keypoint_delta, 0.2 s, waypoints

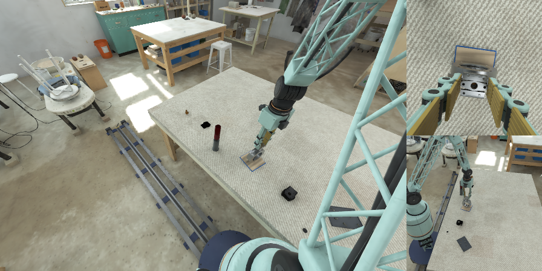R 324 631 475, 1 100 0, 86 -1 50, 46. Base. Head 12 50. Camera 820, 0 77 64, 100 0 0

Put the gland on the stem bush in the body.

R499501499508500505492500495 B500500500
